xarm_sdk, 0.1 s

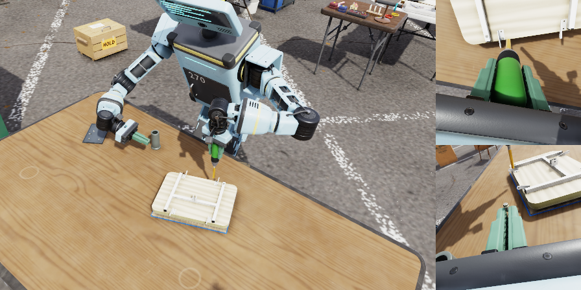R 465 -45 131, -26 94 -23, 96 27 0, 3. L 397 272 200, -1 0 -100, 2 -100 0, 33. Base. Camera 1232 803 1094, -64 -40 -65, -58 81 7
right.set_servo_cartesian([465.0, -44.8, 131.3, -179.8, -76.6, 105.4])
right.set_gripper_position(21)
left.set_servo_cartesian([397.4, 272.5, 199.5, -179.8, 0.5, 1.0])
left.set_gripper_position(254)
base.move(0.0, 0.0, 0.0)

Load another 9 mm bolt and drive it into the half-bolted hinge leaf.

right.set_servo_cartesian([465.3, -45.3, 130.6, -179.7, -76.6, 105.2])
right.set_gripper_position(48)
left.set_servo_cartesian([406.3, 236.4, 216.4, -179.7, 0.4, 1.0])
left.set_gripper_position(176)
base.move(0.0, 0.1, 0.0)
